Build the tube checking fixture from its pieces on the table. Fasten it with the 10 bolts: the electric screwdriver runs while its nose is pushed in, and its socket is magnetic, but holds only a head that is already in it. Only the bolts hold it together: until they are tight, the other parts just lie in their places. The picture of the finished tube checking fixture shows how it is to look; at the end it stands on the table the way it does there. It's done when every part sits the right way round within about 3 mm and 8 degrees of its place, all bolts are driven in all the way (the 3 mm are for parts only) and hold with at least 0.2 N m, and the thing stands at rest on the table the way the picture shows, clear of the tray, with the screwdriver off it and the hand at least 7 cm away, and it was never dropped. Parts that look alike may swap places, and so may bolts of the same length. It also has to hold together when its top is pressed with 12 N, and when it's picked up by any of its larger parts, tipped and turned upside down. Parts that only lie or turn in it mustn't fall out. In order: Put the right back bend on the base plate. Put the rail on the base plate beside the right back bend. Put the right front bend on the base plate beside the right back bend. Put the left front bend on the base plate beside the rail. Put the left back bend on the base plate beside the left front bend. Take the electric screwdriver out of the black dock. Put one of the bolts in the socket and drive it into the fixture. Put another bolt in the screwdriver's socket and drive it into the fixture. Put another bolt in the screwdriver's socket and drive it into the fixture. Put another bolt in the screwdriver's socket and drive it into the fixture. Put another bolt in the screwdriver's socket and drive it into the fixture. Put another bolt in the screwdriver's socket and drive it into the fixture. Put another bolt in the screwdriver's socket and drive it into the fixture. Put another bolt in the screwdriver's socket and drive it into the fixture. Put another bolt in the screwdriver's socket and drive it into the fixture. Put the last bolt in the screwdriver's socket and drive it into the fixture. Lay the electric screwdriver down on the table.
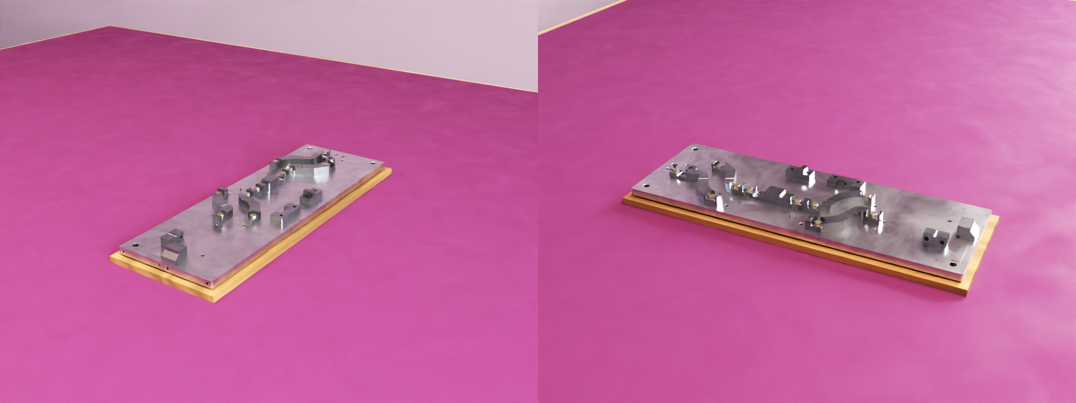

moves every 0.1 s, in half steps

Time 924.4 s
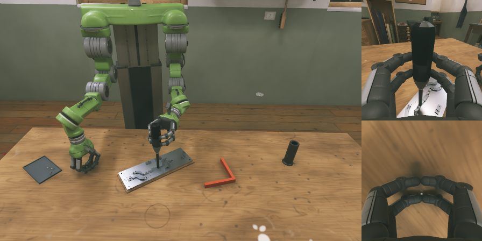C533 R399680425510599494448500414001t518490630i518507630m482507630r482492629e395625507 L476634426463513408407501537027t518521646i518479645m482479645r482522646e492640560

Rt500495501i500507501r500494501
hold
Lm500541477
Lt500469484
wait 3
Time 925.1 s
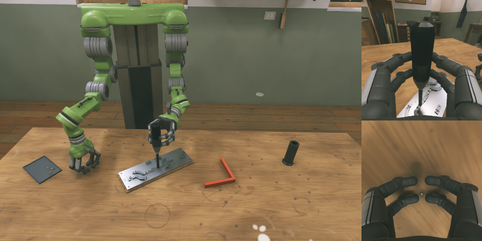C533 R399679425510599494448500414011t518486631i518513631m482513631r482487631e395625507 L476634426463513408407501537027t519521646i518478646m482478645r482521646e492640560

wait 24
Li501542477
Li501542477
Li501542477
Li501542477
Li501542477
Li501542477
Li501542477
Li501542477
Li501542477
Ri500501500r500499500 Li501542477m501541477
R499496502502500501500 L501504503i501542477m501541477
R497492503501500503500 L502500501i501542477m501541477r501458474
R487490509503500508500 L500494500i501542477m501541477r501457474
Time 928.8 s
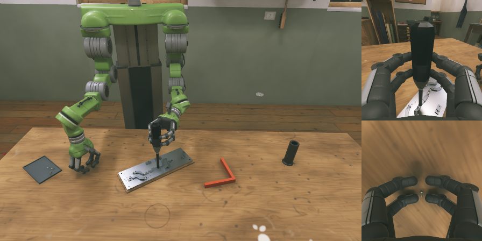C533 R398679426509599495448500414012t518486631i518514631m482513631r482486631e396624507 L476634425463513408407501537027t519521646i518478646m482478645r482521646e492640559

R477492516508500512500e502504496 L499488502i501542477m501541477r501457474
R474496519511500514500i500499500 L501480503i501542477m501541477r501457474
R476500520510500516500 L501472503i501542477m501542477r501458474
R483504514506500511500t500501500m500499500r500501500 L501458503i501542477m501542477r501458474
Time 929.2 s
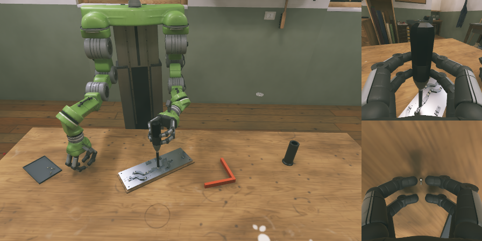C533 R392678429498600502448500414011t518486631i518513631m482513631r482486631e396624507 L476630425463513408407501537027t518521646i518478646m482478645r482521646e492639559

R489508510504500506500 L500458504i501543477m501542477r501458474
R495508506 L500468504i501543476m501542476r501458474
R499506502 L499476502i501543476m501542476
R500504500 L500486500i501543476m501542476r501458475
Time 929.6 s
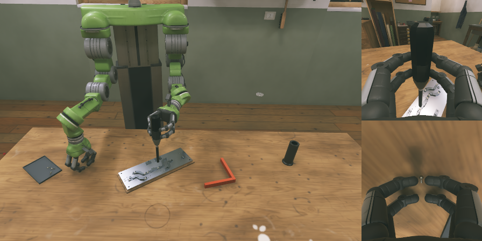C533 R391680430497600503448501414010t518487631i518513631m482513630r482487631e396625507 L476625426463513408407501537027t518520646i518478646m482478646r482521645e492637558

Li501543476m501542476r501458475
Li501543476m501542476r501458475
Li501543476m501542476r501458475
Li501543476m501542476r501458475
Li501543476m501542476r501458475
Li501543476m501542476r501458475
Li501543476m501542476r501458475
Li501543476m501542476r501458475
Li501543476m501542476r501458475
Rt501500501 Li501543476m501542476r501458475
Li501543476m501542476r501458475
Li501543476m501542476r501458475
Li501543476m501542476r501458475
Li501543475m501542476r501458475
Li501543475m501542476r501458475
Ri500501501 Li501543475m501542476r501458475
Li501543475m501542476r501458475
Li501543475m501542476r501458475
R501502503 Li501543475m501542476r501458475
Rt499499501 Li501543475m501542476r501458475
Li501543475m501543476r501458475
Li501544475m501543476r501458475
Li501544475m501543476r501458475
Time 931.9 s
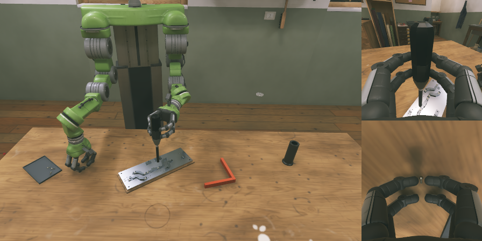C533 R391680430497600502448501414009t518487630i518513630m482513630r482487631e396625507 L476624425463513408407501537027t518521646i518478646m482478646r482521645e492637558

Li501543475m501542476r501458475
Rt500498501 Li501543475m501542476r501458475
Li501544475m501543476r501458475
Li501544475m501543476r501458475
Lt500470485i501544475m501543476r501458475
Li501544475m501543476r501458475
Rt500502501i500498501m500497500r500503500 Li501544475m501543476r501458475
Rt500504500i500495500m500495500r500505500 Li501544475m501543476r501458475
Li501544475m501543476r501458475
Rt500504500i500495500m500495500r500505500 Li501544475m501543476r501458475
Rt500504500i500495500m500495500r500505500 Li501544475m501543476r501458476
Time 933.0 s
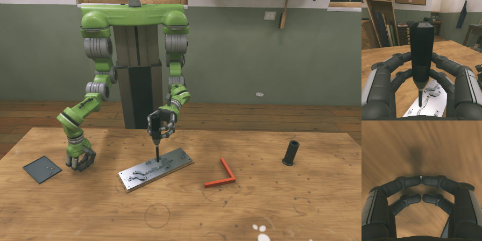C533 R391680430497600503448501414001t518491630i518508630m482508631r482492631e396625507 L476624425463513408407501537027t518521646i518478646m482478646r482521645e492637558

Rt500499500i500500501m500499500r500502500 Li501544475m501543476r501458476
Rt500500499i500497498m500497498r500503498 Li501544475m501543476r501458476
R499500502t500501498i500495497m500496496r500504496 Li501544475m501543476r501458476
R499496502t500503498m500494496r500505496 Li501544475m501543476r501458476
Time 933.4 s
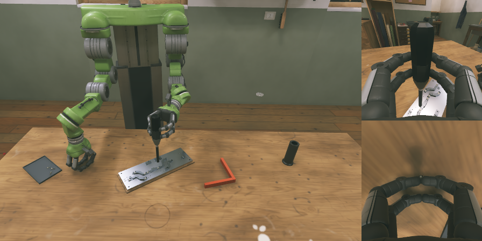C533 R391680430497600503448501414000t518492630i518507630m482506630r482494630e396625507 L476625425463513408407501537027t518521646i518478646m482478646r482521645e492637558

R501488503i500495498r500505497 Li501544475m501543476r501458476
R501484503t500503499i500497499m500495498 Li501544475m501543476r501458476
R501486503i500496498m500494498r500506498 Li501544475m501543476r501458476
R501490503t500504498i500495497m500494497r500506497 Li501544475m501543476r501459476
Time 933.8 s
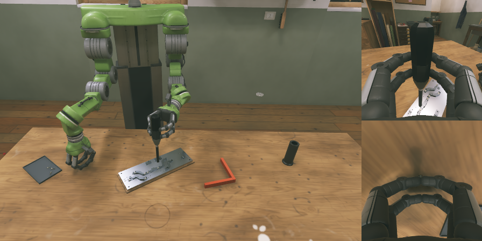C533 R391678430497600503448501414000t518492630i518506630m482506630r482494630e396624507 L476624425463513408407501537027t518521646i518478646m482478646r482521645e492637558

Rt500504498i500493496m500492496r500508496 Li501544475m501543476r501459476
Rt500505498r500509495 Li501544475m501543476r501459476
R499498502t500505497i500492495m500491495 Li501544475m501543476r501458476
Li501544475m501543476r501459476
Li501544475m501543476r501459476
Li501544475m501543476r501459476
Li501544475m501543476r501459476
Li501544475m501543476r501459476
Li501544475m501543476r501459476
Li501544475m501543476r501459476
Li501544475m501543476r501459476
Li501544475m501543475r501459476
Li501544475m501543475r501459476
Li501544475m501543475r501459476
Li501544475m501543476r501459476
Li501544475m501543476r501459476
Li501544475m501543475r501459476
Li501544475m501543475r501459476
Li501544475m501543475r501459476
Li501544475m501543475r501459476
Li501544475m501543475r501459476
Ri500491495 Li501544474m501543475r501459476
Li501544474m501543475r501459476
Li501544474m501543475r501459476
Li501544474m501543475r501459476
Li501544474m501543475r501459476
Li501544474m501543475r501459476
Li501544474m501543475r501459476
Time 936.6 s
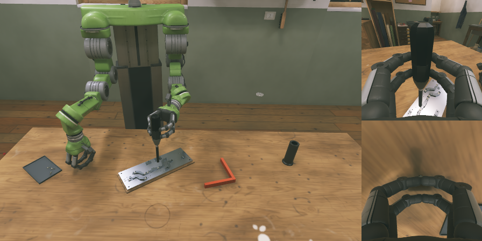C533 R391677430497600503448501414000t518493630i518506630m482506630r482494630e396623507 L476625425463513408407501537027t518521646i518478646m482478646r482521645e492637558

R501498503498500499500 L497496503i501544474m501543475r501459476
R501496503497500497500 L488494503500502500500i501544474m501543475r501459476
R499496502496500494500 L477492503501504503500i501544474m501543475r501459476
R499496502494500489500 L463490503503508503500i501544474m501543475r501459476
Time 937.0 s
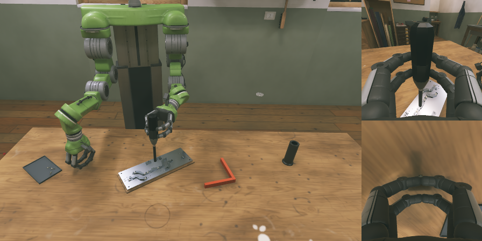C533 R391677430500600501448501414000t518493630i518505630m482506630r482494630e395624507 L473624425461514409408500539027t518521646i518478646m482478646r482521645e492637558

R499496502490500484500e491514516 L450488504505510504500i501544474m501543475r501459476
R499492502485500480500 L433488502504512506500i501544474m501543475r501459476e497488488
R499492502485500475500e487526523 L420486503503514508500i501544474m501543475r501459476
R499492502484500473500 L408480504505516509500i501544474m501543475r501459476e493486477
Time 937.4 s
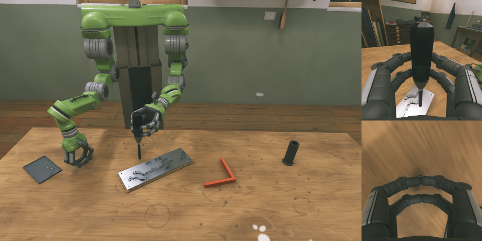C533 R392676429516598490448500414000t518493630i518505630m482506630r482494630e393627512 L457622425452514413412494548027t518521646i518478646m482478646r482521645e492635555

R501494503483500470500 L402482504505518509500i501544474m501543475r501459476
R500490500479500469500 L400474503502518510500i501544474m501543475r501459476
R501496503479500469500 L399484504504518511500i501544474m501543475r501459476
R501492503481500469500 L400480503504520511500i501544474m501543475r501459476
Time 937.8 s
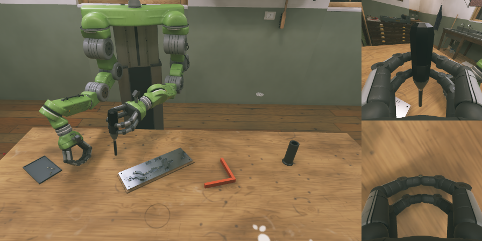C533 R393674429538589477448500414000t518493630i518505630m482506630r482494630e391630518 L434618425440513421420486559027t518521646i518478646m482478646r482521645e489633549

R501494503481500469500 L403484502503520512500i501544474m501543475r501459476
R502494501480500471500 L407486502501518512500i501544474m501543475r501459476
R501494503480500471500 L413488502502516510500i501544474m501543475r501459476
R501490503479500469500 L428492503500512509500i501544474m501543475r501459476
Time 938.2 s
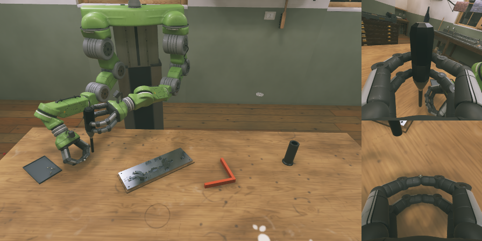C533 R393672428557575465448499414000t518493630i518505630m482506630r482494630e389633522 L414616424430509429429479568027t518521646i518478646m482478646r482521645e484632540

R501492503479500469500 L446498504500510509500i501544474m501543475r501459476
R501494503481500469500 L461502504499508506500i501544474m501543475r501459476
R502494501481500469500 L475504502498506504500i501544474m501543475r501459476
R503494499481500469500 L488508503i501544474m501543475r501459476
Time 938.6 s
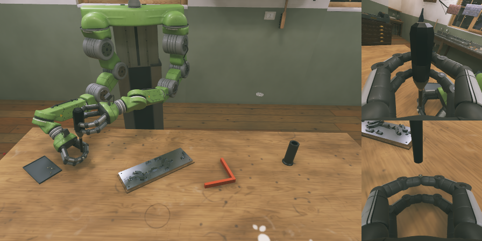C533 R394670428572554456448500415000t518493630i518505630m482506630r482494630e388636525 L406617424426506433434477571027t518521646i518478646m482478646r482521645e482632536

R502494501480500471500 L497510503i501544474m501543475r501459476
R502494501481500474500 L501506503i501544474m501543475r501459476
R502494501485500475500 Li501544474m501543475r501459476
R504494502488500479500 L503498503i501544474m501543475r501459476
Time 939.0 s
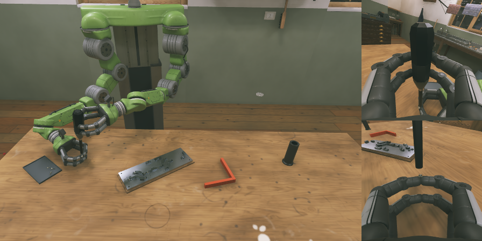C533 R394669427581533451448500415000t518493630i518505630m482506630r482494630e387639525 L405619424426506433434477571027t518521646i518478646m482478646r482521645e481633536

R503498503490500484500 Li501544474m501543475r501459476
R503496503493500490500 Li501544474m501543475r501459476
R501496503496500494500 Li501544474m501543475r501459476
Li501544474m501543475r501459477
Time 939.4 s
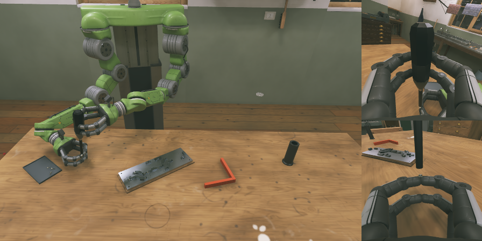C533 R394668427583525450448500415000t518493630i518505630m482506630r482494630e387640525 L406619424426506433434477571027t518521646i518478646m482478646r482521645e481633537

Li501544474m501543475r501459477
Rt500505498 Li501544474m501543475r501459477
Li501544474m501543475r501459477
Li501544474m501543475r501459477
Ri500491494 Li501544474m501543475r501459477
Rt500504497 Li501544474m501543475r501459477
Li501544474m501543475r501459477
Lt500471486i501544474m501543475r501459477
Li501544474m501543475r501459477
Li501544474m501543475r501459477
Li501544474m501543475r501459477
Li501544474m501543475r501459477
Li501544474m501543475r501459477
Li501544474m501543475r501459477
Li501544474m501543475r501459477
Li501544474m501543475r501459477
Li501544474m501543475r501459477
Li501544474m501543475r501459477
Li501544474m501543475r501459477
Li501544474m501543475r501459477
Li501544474m501543475r501459477
Li501544474m501543475r501459477
Li501544474m501543475r501459477
Li501544474m501543475r501459477
Li501544474m501543475r501459477
Li501544474m501543475r501459477
Li501544474m501543475r501459477
Li501544474m501543475r501459477
Li501544474m501543475r501459477
Li501544474m501543475r501459477
Li501544474m501543475r501459477
Li501544474m501543475r501459477
Li501544474m501543475r501459477
Li501544474m501543475r501459477
Li501544474m501543475r501459477
Li501544474m501543475r501459477
Li501544474m501543475r501459477
Li501544474m501543475r501459477
Li501544474m501543475r501459477
Rt500506497i500490493m500489494r500511494 Li501544474m501543475r501459477
R504494502t500510494i500484488m500484489r500516489 Li501544474m501543475r501459477
R505488502t500511492i500482485m500481486r500519486 Li501544474m501543475r501459477
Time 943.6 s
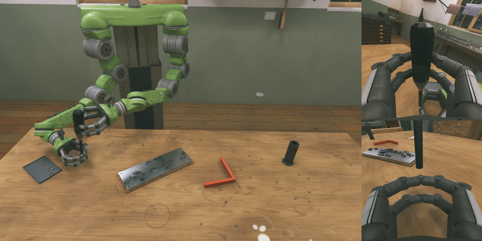C533 R395668427583525450448500415000t518493630i518505631m482505630r482494630e387640525 L405619424426506433434477571027t518521646i518478646m482478646r482521645e481633537

R505486502t500512492i500481485m500480486r500520486 Li501544474m501543475r501459477
R504486502 Lm501543475r501459477
R504488502t501510493i500483487m500482488r500518488 Li501544473m501543474r501459477
R503488503t501508495i499486490m500486491r500514491 Li501544473m501543474r501459477
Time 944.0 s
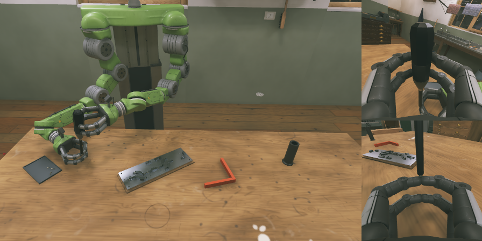C533 R395665427583525450448499415000t518493630i518505630m482505630r482494631e387639525 L406619424426506433434477571027t518521646i518478646m482478646r482521645e481633537

R504488502t500505497i499490493m500490494r500510494 Lm501543475r501459477
R504486500t500502499i499494496m500494497r500506497 L501498503i501544474m501543475r501459477
R504486500 Li501544474m501543475r501459477
R502486501 Li501544474m501543475
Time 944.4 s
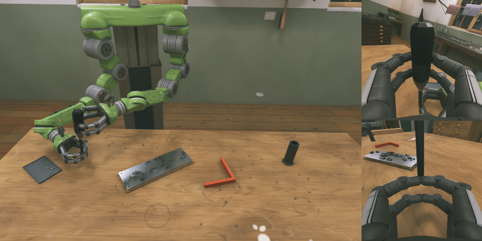C533 R396664427583525450448500415000t519493630i518505631m482505631r482494631e387639525 L406618424426506433434477571027t518521646i518478646m482478646r482521645e481633536

R502488501t500503498 Li501544474m501543475
Rt500504498i500493495m500493496r500507496 Li501544474m501543475
Ri500492494m500492495r500508495 Li501544474m501543475
Rt500505497i500491494m500491495r500509495 Li501544474m501543475
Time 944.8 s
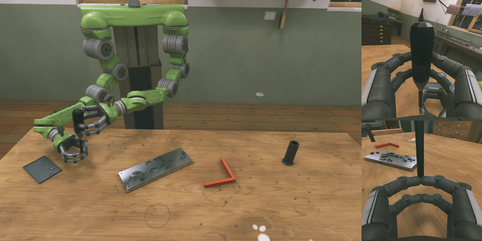C533 R396663427583525450448500415000t518493631i518505630m482505631r482494631e387639525 L406618424426506433434477571027t518521646i518478646m482478645r482521645e481633536

R501498503t500506497i500490494m500490494r500510494 Li501544474m501543475
R499502502t500507496i500490494r500511494 Li501544474m501543475
R499502502t500507495m500489493r500511493 Li501544474m501543475
R501502503i500490494m500488493r500512493 Li501544474m501543475
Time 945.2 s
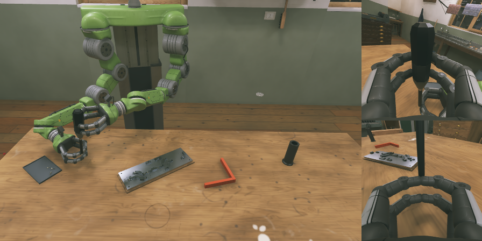C533 R395664427583525450448500415000t518494630i518504630m482505631r482494631e387639525 L406618424426506433434477571027t518521646i518478646m482478646r482521645e481633536

R501502503t500507496m500487492r500513492 Li501544474
Rt500507495i500489493m500486491r500514491 Li501544474
Ri500488492 Li501544474
Rt500508495i500487492m500485490r500515490 Li501544474
Rt500508494i500486491m500484489r500516489 Li501544474
Rt500509494i500486490r500517489 Li501544474
Ri500485489m500483488r500518488 Li501544474
Rt500510493m500482487 Li501544474
Rt500509494i500486490m500484489r500516489 Li501544474
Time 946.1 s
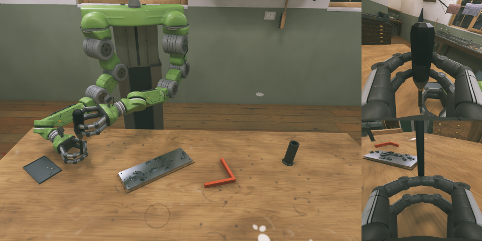C533 R395664427583525450448499415000t518495630i518504630m482505631r482494631e387639525 L405619424426506433434477571027t518521646i518478646m482478646r482521645e481633536

Rt500503497i500495495m500492494r500508494
Rt500496500i500504500m500502499r500498499
Rt500494501i500508501m500506500r500494500
hold
Ri500506502
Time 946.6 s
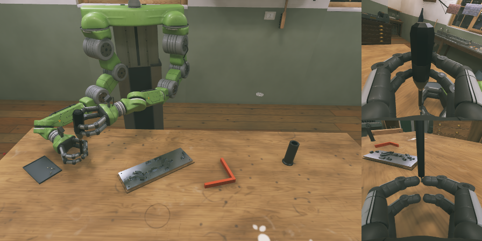C533 R395664427583525450448499415005t518489631i518510630m482510631r482489631e387639525 L405619424426506433434477571027t518521646i518478646m482478646r482521645e481633536

Ri500504501 Lm501543474
hold
R503500503i500501500
Ri500499500
R501500503
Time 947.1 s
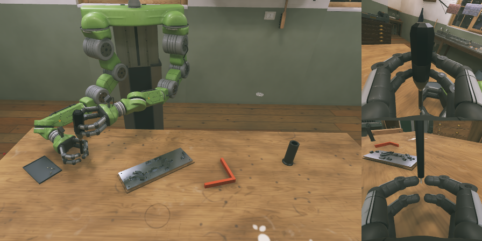C533 R395664427583525450448500415008t518489631i518512631m482511631r482488631e387639525 L405619424426506433434477571027t518521646i518478646m482478646r482521645e481633536

R499502502
R499506502
R500510504
R498514504
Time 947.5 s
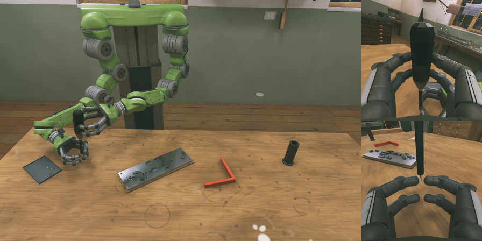C533 R395666427583525450448499415007t518489631i518511631m482511631r482488631e387639525 L405619424426506433434477571027t518521646i518478646m482478646r482521645e481633536

R498516504
R498512504
R500506504
hold
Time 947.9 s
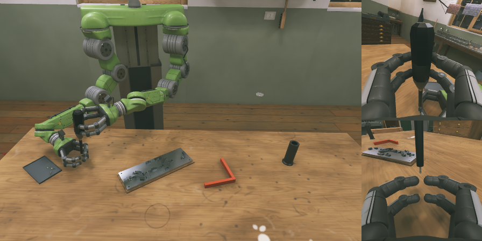C533 R395669427583525450448499415007t518489631i518511631m482511631r482488631e387640525 L405619424426506433434477571027t518521646i518478646m482478646r482521645e481633536

hold
hold
Li501544473
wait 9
Lr500459478
hold
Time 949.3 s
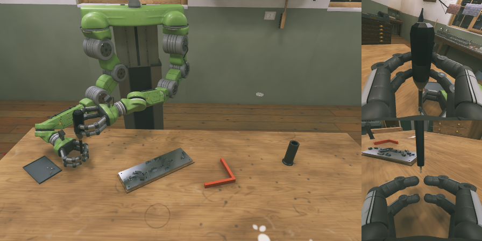C533 R395669427583525450448500415007t518489631i518511631m482511631r482488631e387640525 L405619424426506433434477571027t518521646i518478646m482478645r482521646e481633536

hold
hold
Lr500459477
hold
hold
hold
hold
hold
hold
hold
hold
hold
hold
hold
hold
hold
hold
hold
hold
Li500544474
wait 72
Lr500459476
hold
hold
hold
hold
hold
hold
hold
hold
hold
hold
hold
hold
hold
R501496503
R501490503 L505494502
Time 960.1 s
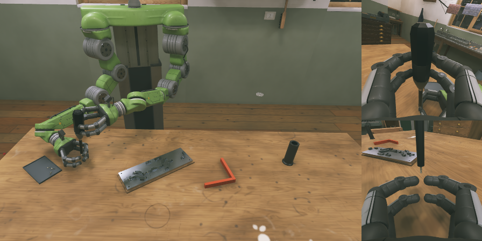C533 R395669428583525450448500415007t518489631i518511631m482511631r482488631e387640525 L405619424426506433434477571027t518521646i518478646m482478645r482521646e481633536

R501484503499500502500 L512492503500498500500
R497480503494496508500 L527492504501496498500
R491476500490494517500 L545494503501492494500
R486476498485488528500 L565494503500488491500
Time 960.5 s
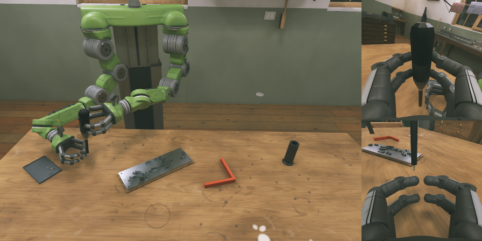C533 R393665427582530451451490413007t518489631i518511631m482511631r482488631e387639525 L413618424429509430430479568027t518521646i518478646m482478645r482521646e483633539

R482480496480482539500t500499500i500501500m500501500r500499500 L580496503500486491500
R478488495476476548500 L591502504500482491500
R477494494473472554500 L596506506498480490500e521514536
R474498495472466556500e486490472 L596508506498480490500
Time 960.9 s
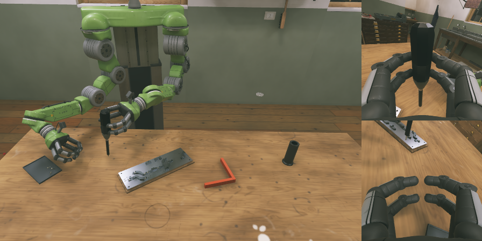C533 R388663426576550458478460411008t518488631i518512631m482512631r482488631e384638520 L433619425440513421420485558027t518521646i518478646m482478645r482521646e488634546

R474498495473462554500t500499500i500501500m500501500 L595506504498480490500e516510533
R474498495474458552500 L594502506496480489500
R475502497477456551500 L596510506496480489500
R474498495479452550500 L596506506495478491500
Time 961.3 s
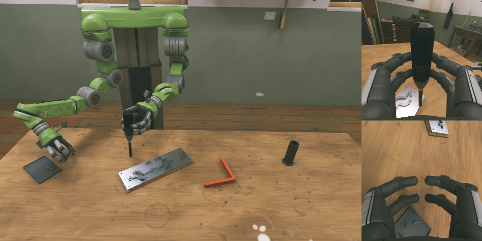C533 R383664425564570469525443422010t518487631i518513631m482513631r482487631e381636513 L453621426453516413412492546027t518521646i518478646m482478645r482521646e491635554

R474500495483450547500i500501500m500501500r500499500 L596512506495478491500
R477500494485448544500 L592510505493480492500
R474500495485444542500 L586512504494482493500
R474500495489442539500 L571514504494484495500
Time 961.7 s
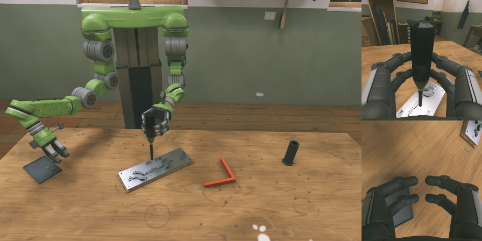C533 R378665424549585483570450449011t518487631i518514631m482514631r482487631e379632504 L473624427466515407406499534027t518521646i518478646m482478645r482521646e492637560

R475500493492440536500t500499500r500499500 L555520505495488496500
R475502493495438535500e500464461 L536520503497492497500
R475502493498438532500e503456464 L521518503498496499500
R477500494500436529500e504460462 L510514502e499510502
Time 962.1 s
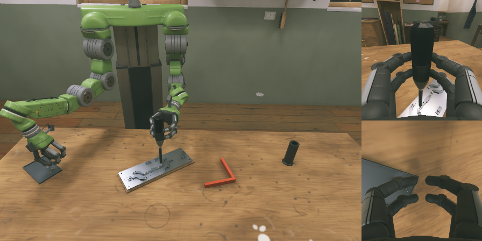C533 R372666423531595499595469490012t518486631i518514631m482514631r482486631e378625495 L479628428471513405404501529027t518521646i518478646m482478645r482521646e492638563

R477502496503436528500i500501500m500501500e506468463 L504512502
R476502495504436524500e506468463
R478506495509440519500e505472465
R482514496509450515500e505482469 Le501506498
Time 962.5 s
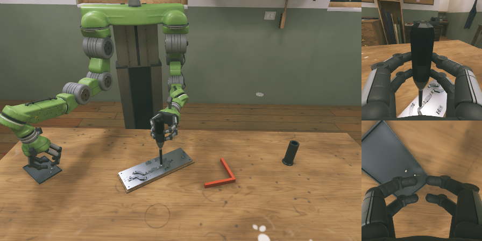C533 R366668423513598514593483534013t518486631i518515631m482515631r482486631e379618487 L479630428471513405404501529027t518521646i518478646m482478645r482521646e492638563

R486520496506460511500
R492522498506474507500e505504485
R496520500502486505500
R497518501
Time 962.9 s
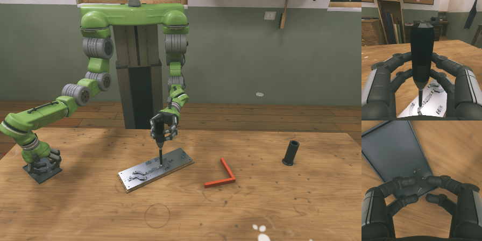C533 R364674423505598519586486549013t518486631i518515631m482515631r482486631e380618484 L479630427471513405404501529027t518521646i518478646m482478645r482521646e492639563

R499512502
R501504503500500500500
hold
hold
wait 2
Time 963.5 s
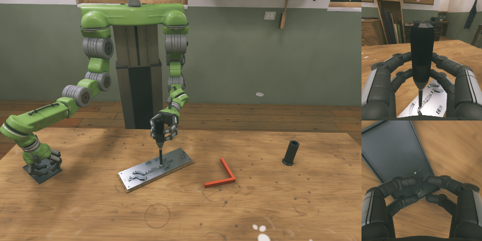C533 R364675423505598519586486549013t518486631i518515631m482515631r482486631e380619484 L479630428471513405404501529027t518521646i518478646m482478645r482521646e492639563

hold
hold
hold
hold
hold
hold
hold
hold
hold
hold
hold
hold
hold
hold
hold
hold
Lr500458476
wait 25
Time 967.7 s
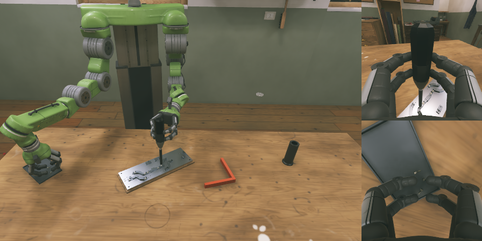C533 R364675423505598519586486549013t518486631i518515631m482515631r482486631e380619484 L479630428471513405404501529027t518521646i518478646m482478645r482521646e492639563

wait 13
Lr499458476
Lr499458476
Lr499458476
Lr499458476
Lr499458476
Lr499458476
Lr499458476
Lr499458476
Lr499458476
Lr499458476
Lr499458476
Lr499458476
Lr499458476
Lm499542475r499458476
Lm499542475r499458476
Lr499458476
Lr499458476
Li499544474r499458476
Li499544474r499458476
Li499544474r499458476
Lt501471487i499544474m499543475r499458476
Li499544474m499543475r499458476
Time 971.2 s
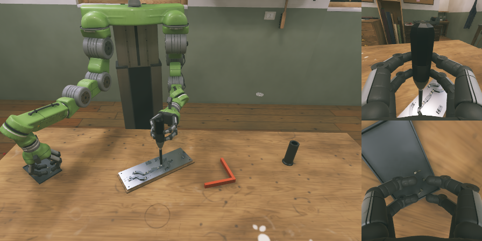C533 R364675423505598519586486549013t518486631i518515631m482515631r482486631e380619484 L479630428471513405404501529027t518521646i518478646m482478645r482521646e492639563

Li499543474m499542475
Lt500471486i499543474m499542475r499458475
Li499543474m499542475r499458475
Li499543474m499542475r499458475
Li499543474m499542475
Li499543474m499542475
Li499543474m499542475
Li499543474m499542475
Li499543474m499542475
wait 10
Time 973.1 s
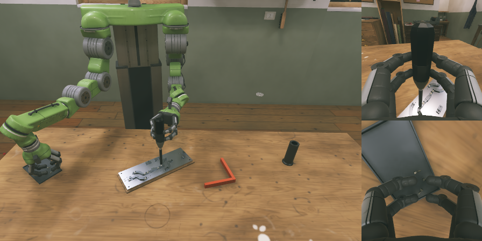C533 R364675423505598519586486549013t518486631i518515631m482515631r482486631e380619484 L479630428471513405404501529027t518521646i518478646m482478645r482521646e492639563

R501498503500502500500i500499500m500499500
R503500503500508500500 L503500503
R503500503500516500500t500501500r500501500 L502502505
R503500503502524501500 L502504505500500500500
